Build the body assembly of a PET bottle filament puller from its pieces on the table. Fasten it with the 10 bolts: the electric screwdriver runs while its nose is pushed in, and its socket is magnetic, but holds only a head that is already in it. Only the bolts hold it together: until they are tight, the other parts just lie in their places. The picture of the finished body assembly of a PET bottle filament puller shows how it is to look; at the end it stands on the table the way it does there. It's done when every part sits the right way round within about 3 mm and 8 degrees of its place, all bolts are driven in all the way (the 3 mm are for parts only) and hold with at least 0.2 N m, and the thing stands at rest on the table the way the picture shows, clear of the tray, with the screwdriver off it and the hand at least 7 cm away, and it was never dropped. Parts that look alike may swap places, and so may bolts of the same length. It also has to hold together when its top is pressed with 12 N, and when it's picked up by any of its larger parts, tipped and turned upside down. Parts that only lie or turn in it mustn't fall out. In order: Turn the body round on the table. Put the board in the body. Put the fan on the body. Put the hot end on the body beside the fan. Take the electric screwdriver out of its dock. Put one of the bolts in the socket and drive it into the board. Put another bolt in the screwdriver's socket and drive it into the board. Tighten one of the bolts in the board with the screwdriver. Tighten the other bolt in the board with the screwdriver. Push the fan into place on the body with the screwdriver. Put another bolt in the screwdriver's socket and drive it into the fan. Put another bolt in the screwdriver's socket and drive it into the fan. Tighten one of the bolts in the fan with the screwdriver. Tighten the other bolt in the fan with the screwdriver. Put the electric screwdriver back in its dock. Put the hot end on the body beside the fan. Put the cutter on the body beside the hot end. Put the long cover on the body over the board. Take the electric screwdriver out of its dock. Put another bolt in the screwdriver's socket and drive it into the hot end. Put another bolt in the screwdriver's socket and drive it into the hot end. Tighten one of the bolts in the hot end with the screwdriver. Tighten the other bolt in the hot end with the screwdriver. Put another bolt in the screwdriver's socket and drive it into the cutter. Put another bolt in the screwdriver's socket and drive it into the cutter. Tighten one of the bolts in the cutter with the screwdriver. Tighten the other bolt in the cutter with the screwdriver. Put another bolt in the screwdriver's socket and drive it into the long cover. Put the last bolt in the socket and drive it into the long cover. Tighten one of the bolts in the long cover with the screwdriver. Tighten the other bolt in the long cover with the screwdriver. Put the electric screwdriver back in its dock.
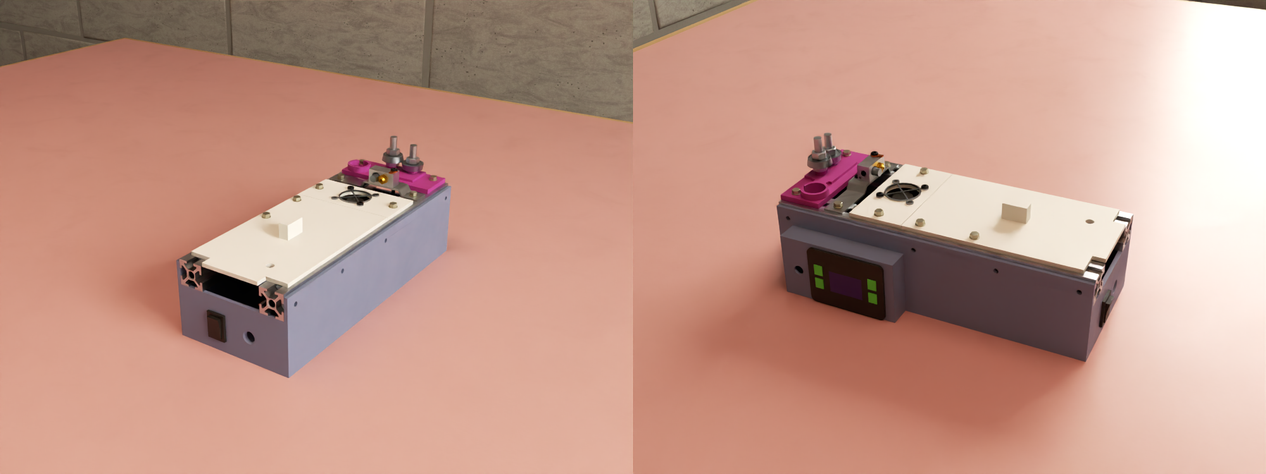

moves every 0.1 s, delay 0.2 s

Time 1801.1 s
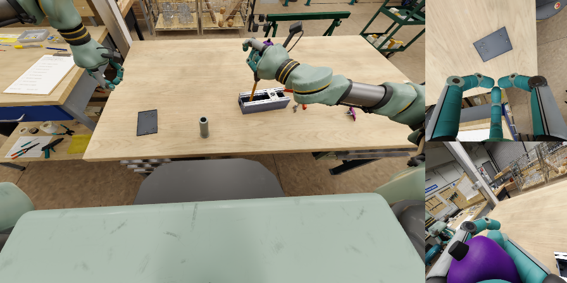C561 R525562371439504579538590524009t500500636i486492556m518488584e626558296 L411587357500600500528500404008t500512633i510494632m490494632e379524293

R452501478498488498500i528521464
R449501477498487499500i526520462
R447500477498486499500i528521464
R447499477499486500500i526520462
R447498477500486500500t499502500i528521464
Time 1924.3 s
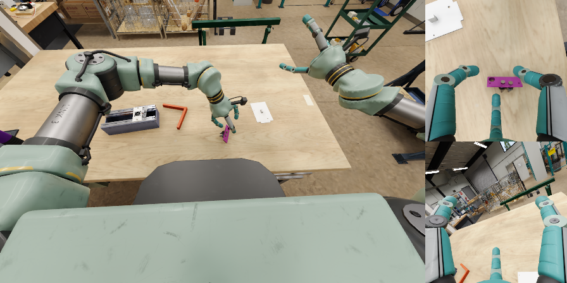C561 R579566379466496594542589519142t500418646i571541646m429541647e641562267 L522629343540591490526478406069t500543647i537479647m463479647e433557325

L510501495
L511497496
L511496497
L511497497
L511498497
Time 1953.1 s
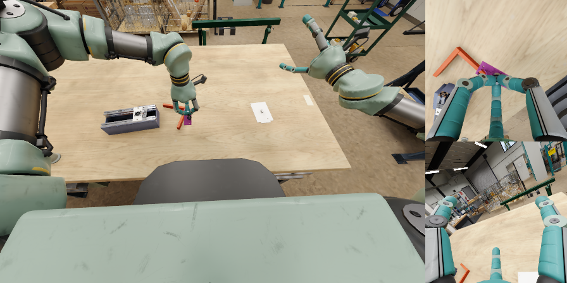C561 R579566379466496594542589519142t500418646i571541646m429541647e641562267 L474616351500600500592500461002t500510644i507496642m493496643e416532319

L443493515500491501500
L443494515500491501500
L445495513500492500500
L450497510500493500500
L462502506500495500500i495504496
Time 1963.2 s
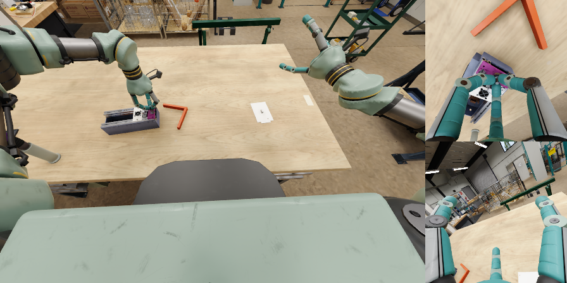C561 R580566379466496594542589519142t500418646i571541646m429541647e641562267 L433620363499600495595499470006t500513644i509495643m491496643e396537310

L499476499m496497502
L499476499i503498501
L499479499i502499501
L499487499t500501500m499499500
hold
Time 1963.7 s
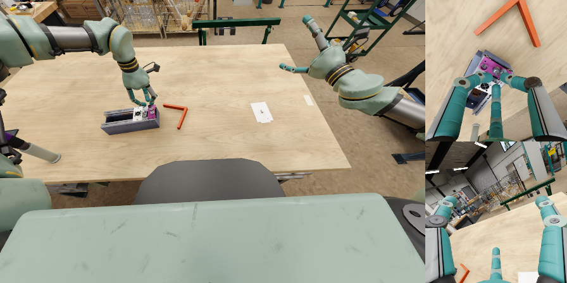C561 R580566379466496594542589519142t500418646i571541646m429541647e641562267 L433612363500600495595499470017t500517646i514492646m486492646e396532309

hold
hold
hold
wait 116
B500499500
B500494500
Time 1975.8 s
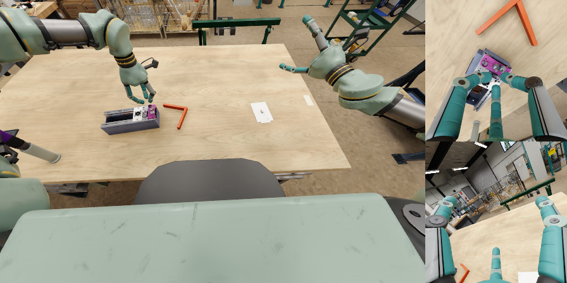C561 R580566379466496594542589519142t500418646i571541646m429541647e641562267 L433610363500600495595499470019t500518646i515491646m485491646e396530309

B500486500
B500476500
B500466500
L505497499 B499457500
B499450500
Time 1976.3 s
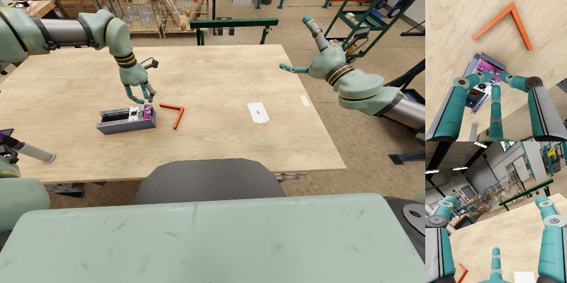C561 R580564380464496593542588520142t500418646i571541646m429541647e643561269 L433609362500600495596498471019t500518646i515491646m485491646e397530307

B499444500
R500499498 B499439501
B499437501
B500435500
B500435500
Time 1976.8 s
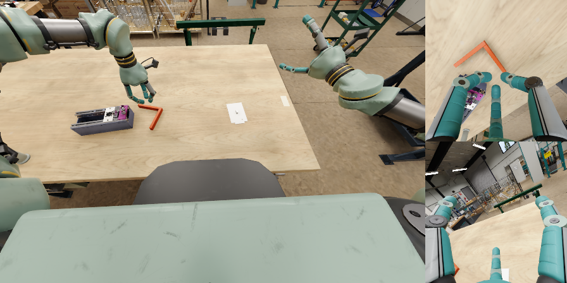C561 R579564380464496593542589519142t500418646i571541646m429541647e640561269 L433608362500600495596499471019t500518646i515491646m485491646e394529307

B499437500
B499441500
B499445500
B499451500
B499459500
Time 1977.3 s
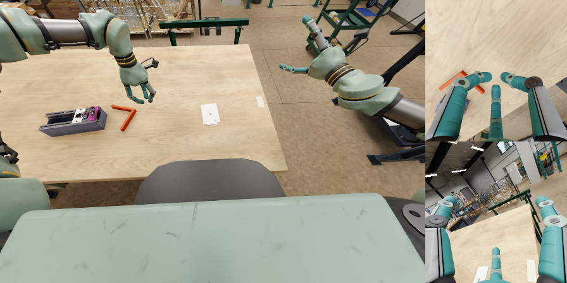C561 R582568380465496594542589519142t500418646i571541646m429541647e641564268 L436611363499600495596499470019t500518646i515491646m485491646e396533309

B500468500
B500477500
B500486500
hold
hold
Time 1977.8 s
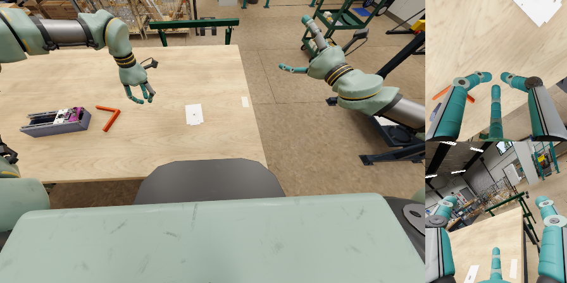C561 R574567380465496593542589519142t500418646i571541646m429541647e636563269 L428611363499600495596499471019t500518646i515491646m485491646e390532308

hold
hold
hold
hold
hold
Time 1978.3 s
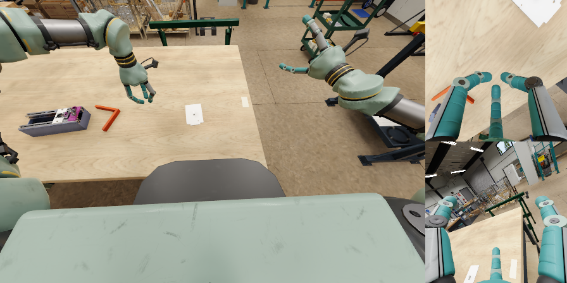C561 R575567380465496593542589519142t500418646i571541646m429541647e638563269 L428611363500600495596499471019t500518646i515491646m485491646e392532308

hold
hold
hold
hold
hold
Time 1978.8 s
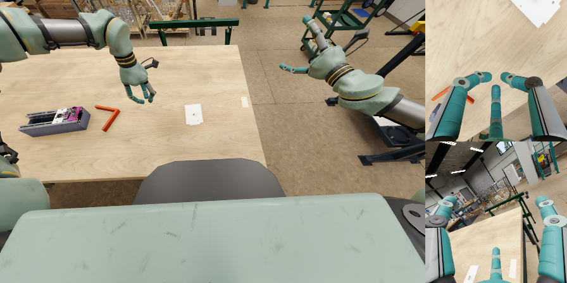C561 R575567380465496593542589519142t500418646i571541646m429541647e638563269 L428611362500600495596499471019t500518646i515491646m485491646e392532308

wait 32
L504500499500503500500t500508500i507496500m493496500
L513503501500509499500
L526508503501518499500
L538512506501526499500t500508500i509495500m491495500
L548516507502533498500t500507500i507496500
L553519508502537498500
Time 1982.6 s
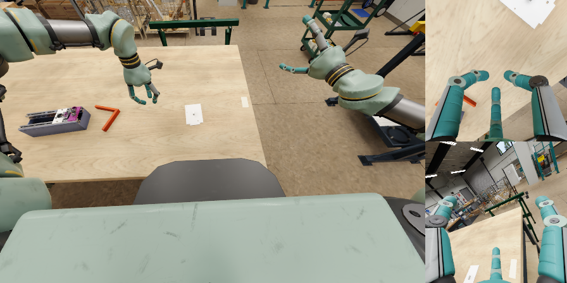C561 R575567380465496593542589519142t500418646i571541646m429541647e638563269 L434613363500600495591498457034t500526646i521488646m479487646e397533312

L555521508502540498500m498499500
L556520508502541499500
L555518508502539499500
L550516507502535499500
L541513506502529499500
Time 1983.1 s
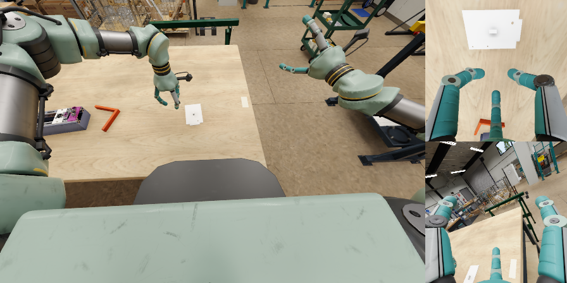C561 R575567380465496593542589519142t500418646i571541646m429541647e638563269 L456621367500600497556498417048t500532646i528484647m472484646e411538319

L530510504501522499500
L519506502501514499500
L509503500
hold
hold
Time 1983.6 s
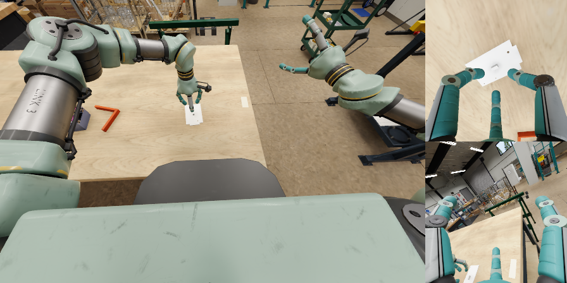C561 R574567380465496593542589519142t500418646i571541646m429541647e637563268 L474627370500600499516499401048t500532646i528484647m472484646e426543324

L498499499500500500500
hold
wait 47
Lt500497500i497502500m502502500
L498505498t500498499i497502499m503502499
L497512498501500500500t500494499i492505498m508505498
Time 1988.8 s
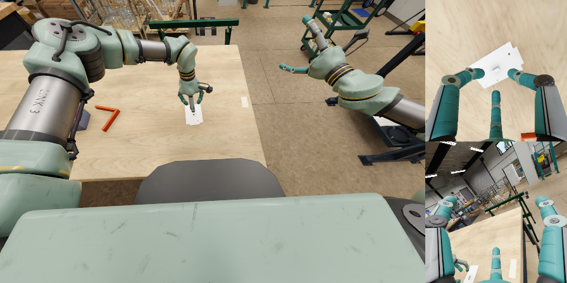C561 R574567380465496593542589519142t500418646i571541646m429541647e637563268 L474628370500600499514499401048t500532646i528484647m472484646e427544324

L496519498t500491497i488507496m512507496
L495521499i491505497m509505497
L496520499t500492498i491505497m509505497
L498517499t500494499i493504498m507504498
L500514498t500495499i494504498
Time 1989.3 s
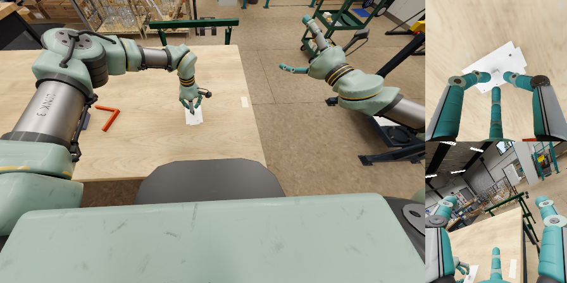C561 R574567380465496593542589519142t500418646i571541646m429541647e637563269 L473636370500600500514500401022t500521643i515491643m484491643e426549325

L500511498t500506503i509495504m492495504
L499507498m490494505
Lt500507503
hold
Li501499501
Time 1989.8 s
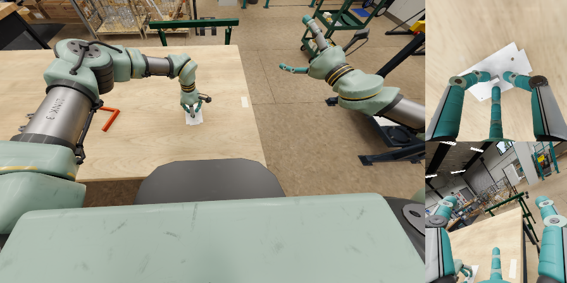C561 R574567380465496593542589519142t500418646i571541646m429541647e637563268 L473641370500600500514500401029t500524646i519489645m481489646e427552325

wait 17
L500499499
L500499500
hold
hold
hold
hold
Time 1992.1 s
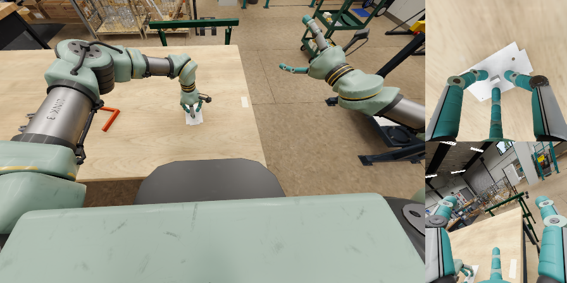C561 R574567380465496593542589519142t500418646i571541646m429541647e637563269 L473641370500600500514500401034t500525646i522487647m479488646e427553325

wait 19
L500501499
L500503499t500499500
L499505498
L499505498
L499506498
L499505498t500499500i498501500m502501500
Lt500496499i494504498m506503498
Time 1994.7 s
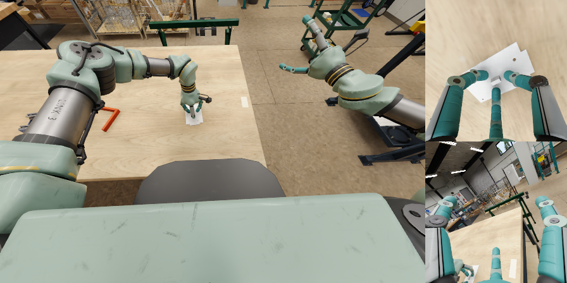C561 R574567380465496593542589519142t500418646i571541646m429541647e637563269 L473642371500600501514501401033t500524646i521488646m479488646e427553325

Lt500493497i490506496m510505496
L499504498t500493497
L498503499m505503498
Lt500497500i497501499
L499499499i498501500m502501500
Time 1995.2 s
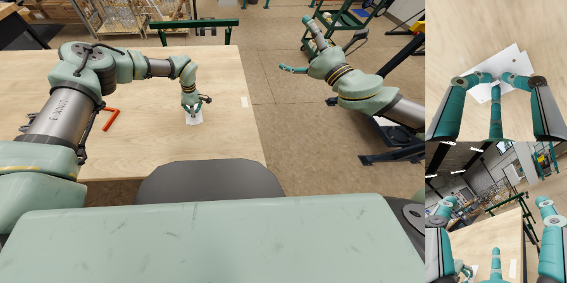C561 R574567380465496593542589519142t500418646i571541646m429541647e637563269 L473642371500600500514500401017t500519644i513492643m487492643e428554325

L499498499500500500500
Lt500498501i498501500m502501500
Lt500498500i497501499m502502499
Lt500498500i497502499m502502499
Li498501499m502501500
Lt500500501i500500501m500499501
Lt500501501i501499501m499498502
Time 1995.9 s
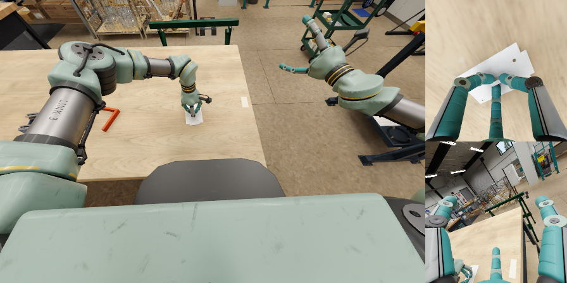C561 R574567380465496593542589519142t500418646i571541646m429541647e637563269 L473642371500600500514500401011t500515644i511494644m489494644e428553325

Li502499501m498498501
Lt500502501i501499501m498499501
Li502499501m498499501
Li502499501m498499501
L499499498501500500500m498499501
L499499497t500500501i499500500m500501500
L499501497t500497499i495503498m505503498
L499502498t500496499i493504497m507504497
L499503499t500496499
Li495503497
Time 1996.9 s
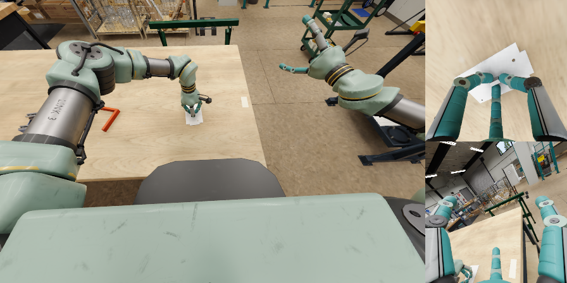C561 R574567380465496593542589519142t500418646i571541646m429541647e637563269 L473642370500600500514500401012t500514645i512493645m488493645e427553325

Lm504502498
L499503499i494503497
Li494502498
Lm505502498
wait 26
Li494501498
hold
hold
hold
hold
hold
hold
hold
hold
hold
hold
hold
hold
hold
hold
hold
hold
hold
hold
hold
hold
hold
hold
hold
Li494500497
hold
Lm506502497
hold
Li494501498
hold
hold
hold
hold
hold
hold
hold
hold
hold
hold
hold
hold
hold
hold
hold
hold
hold
hold
L499502500
L499501500
L499499500m506501497
L499492499
L499482499
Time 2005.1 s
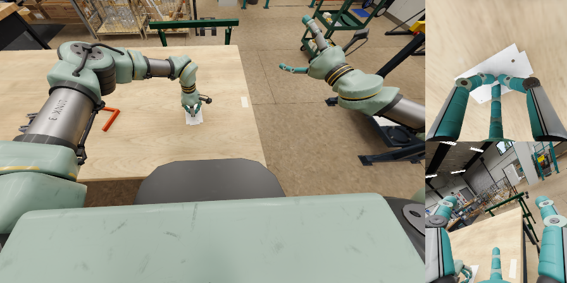C561 R574567380465496593542589519142t500418646i571541646m429541647e637563269 L474642370500600500514500401007t500512644i510494644m490494644e427553325

L499467499
L499455499i494502497m506502497
L499446499
L498441498
L498443498
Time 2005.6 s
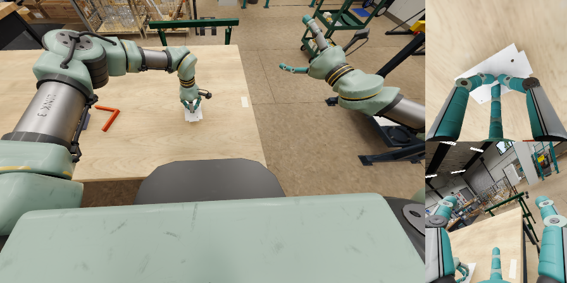C561 R574567380465496593542589519142t500418646i571541646m429541647e638563268 L473630370500600501514501401008t500512644i510494645m490494644e425543324

L499449497
L500461498
L500472499
L499485500
L499493499
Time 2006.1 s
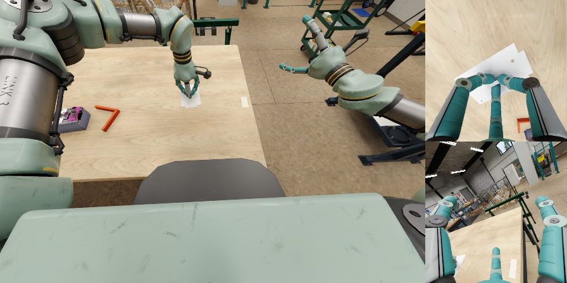C561 R574567380465496593542589519142t500418646i571541646m429541647e637563269 L473608370500600501514501401008t500512644i510494645m490494644e424530322

hold
hold
hold
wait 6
B500503500
B500508500
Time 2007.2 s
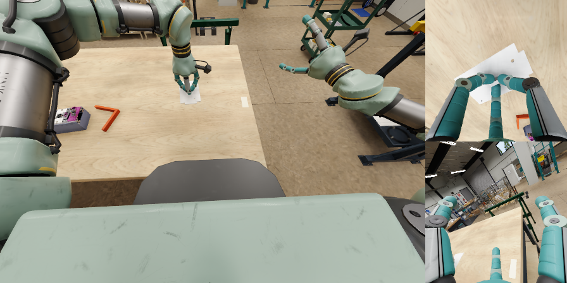C561 R574567380465496593542589519142t500418646i571541646m429541647e637563268 L473606370500600500514500401008t500512644i510494645m490494644e424529322

B500513500
B500519500
B500526500
B500532500
B500537500
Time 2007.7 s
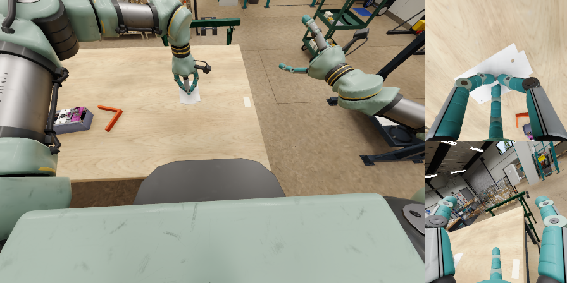C561 R578565378465496594542589519142t500418646i571541646m429541647e640561267 L477603369500600500513500401008t500512644i510494645m490494644e427527321

B500542500
B499546500
B499551500
B500556500
B500560500
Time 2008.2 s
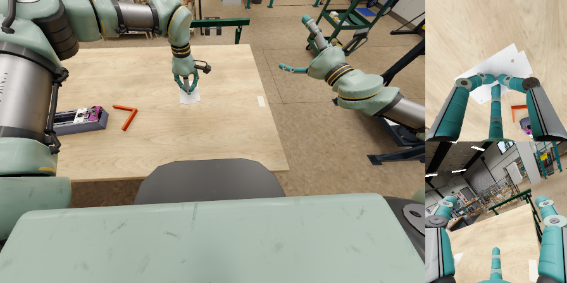C561 R575564379465496594542589519142t500418646i571541646m429541647e637560268 L474603370500600500514500401008t500512644i510494645m490494644e424526321

B500563500
B500566500
B500568500
B499571500
B499573500
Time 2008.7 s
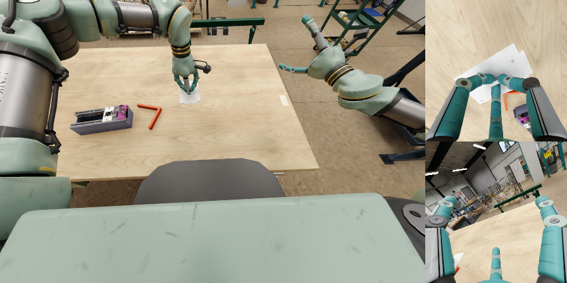C561 R573565380464496593542589520142t500418646i571541646m429541647e636561269 L472604370500600500515500401008t500512644i510494645m490494644e422527321

B500574500
B500574500
B500575500
B500575500
B500574500
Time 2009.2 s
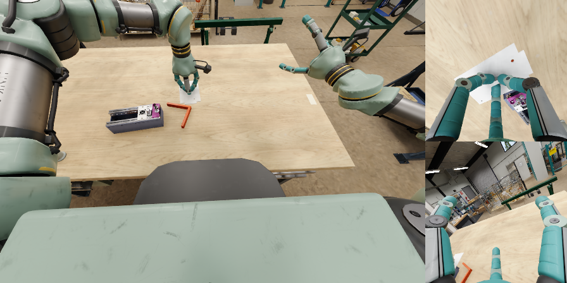C560 R573560383465496593542589519142t500418646i571541646m429541647e637556272 L472599374500600500514500401008t500512644i510494645m490494644e423522325

B499573500
B499571500
B500569499
B500566500
Lm506501498 B500563500
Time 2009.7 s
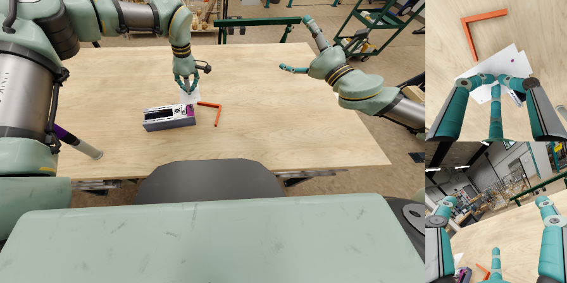C560 R572563375465496594542589519142t500418646i571541646m429541647e631559263 L471601366500600500513500401008t500512644i510494645m490494644e418525318

B500560500
B500556500
B500552500
Lm506502497 B500547500
B499543500
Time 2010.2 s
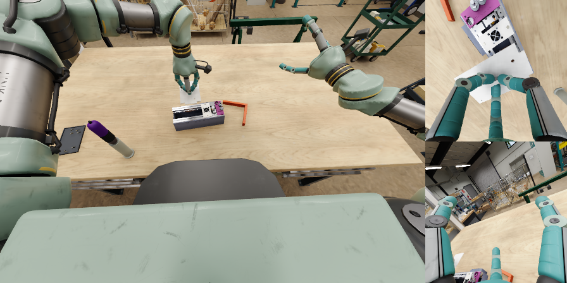C561 R572567381465496594542589519142t500418646i571541646m429541647e635563269 L471606372500600500514500401008t500512644i510494645m490494644e422529323

B499537500
B500532500
B500526500
B500521500
B500515500
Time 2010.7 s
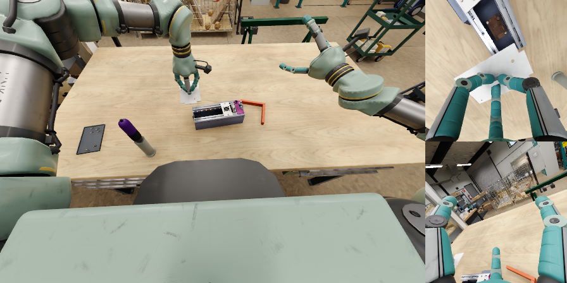C561 R574564380465496593542589519142t500418646i571541646m429541647e636560269 L473603370500600500514500401008t500512644i510494645m490494644e423526321

B500508500
hold
hold
hold
hold
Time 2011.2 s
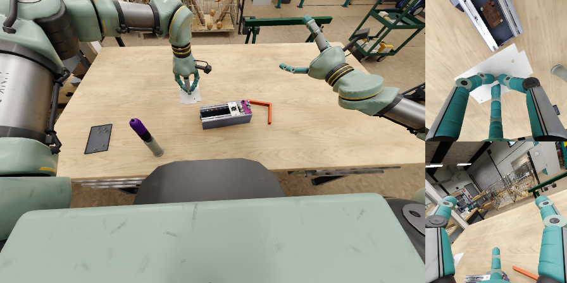C561 R577564378464496593542589520142t500418646i571541646m429541647e641560267 L476603368500600500515500401008t500512644i510494645m490494644e428526319

hold
hold
hold
hold
hold
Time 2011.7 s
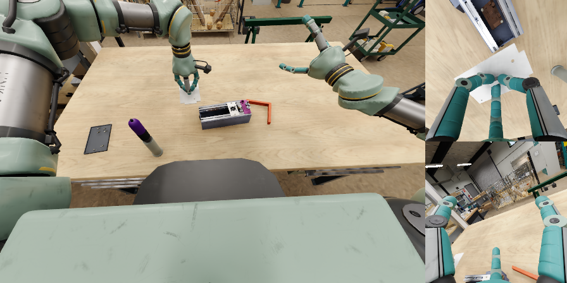C561 R577570380465496593542589519142t500418646i571541646m429541647e641566268 L476609369500600500514500401008t500512644i510494645m490494644e427532321

hold
hold
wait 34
L500499498500498500500
L500499498500495500500
L501499498500491500500
